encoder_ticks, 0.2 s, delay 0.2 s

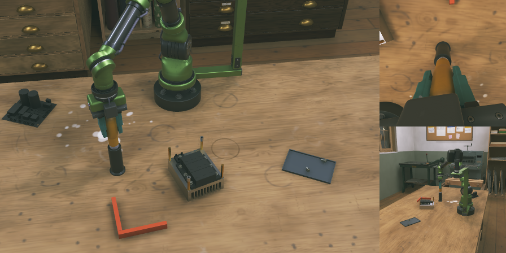R joints 24 18 -12 100 -15 74 -74, 339 -223 168, 0 2 -100, 26 -97 -2, 34. Camera 1372 -139 1070, -74 10 -66, 13 99 0
2318,2247,1907,3188,1873,2890,1210,34

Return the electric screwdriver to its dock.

2316,2247,1906,3189,1868,2886,1214,55
